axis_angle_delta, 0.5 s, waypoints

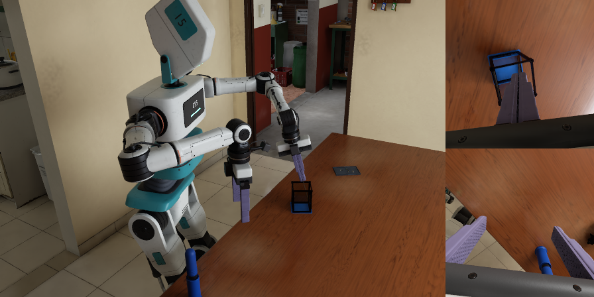R 410 -320 998, -1 0 -100, 47 -88 0, 110. L 542 108 895, 25 2 -97, 94 22 25, 0. Base. Camera 730 -1374 1700, -30 86 -41, 95 31 -5

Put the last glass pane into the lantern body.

right position: 0.0 0.0 0.1
left position: 0.3 0.0 -3.2; rotation: 0.16 -0.95 -0.27 1.7
base: 0.0 0.0 0.0
